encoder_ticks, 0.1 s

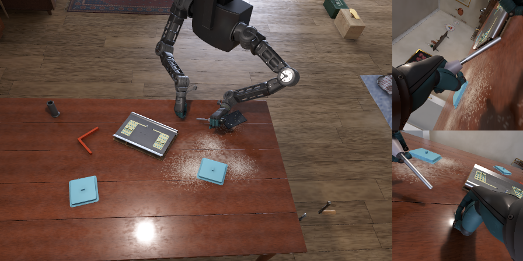R joints 30 6 -63 91 12 -63 52, 453 158 9, -9 26 -96, 94 35 0, 0, tips 17 38 106, 19 51 108, 7 43 68, -10 41 60. L joints 65 81 -118 127 -39 -67 96, 447 383 70, 55 40 -73, -83 20 -52, 0, tips 36 -62 103, 20 -34 72, 5 -34 71, -9 -30 65. Torso joints 402. Base. Camera 1347 882 1419, -49 -34 -80, -65 75 8
2386,2111,1331,3084,2187,1330,2638,0,17,38,106,19,51,108,7,43,68,-10,41,60,2787,2974,702,3497,1607,1282,3142,0,36,-62,103,20,-34,72,5,-34,71,-9,-30,65,402,0,0,2048

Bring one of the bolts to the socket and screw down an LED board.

2389,2110,1333,3090,2190,1322,2637,0,18,40,105,19,49,106,7,44,66,-10,41,59,2788,2976,703,3498,1610,1284,3141,0,35,-64,102,21,-44,57,6,-45,56,-10,-43,54,402,0,0,2048
